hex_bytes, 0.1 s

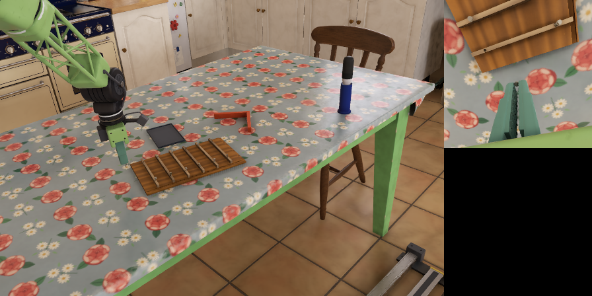R -323 581 955, 3 100 2, 38 0 -92, 5. Base. Camera 633, -4 50 87, 100 7 0

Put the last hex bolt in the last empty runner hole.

8657AE80F8118E4826F99800800800
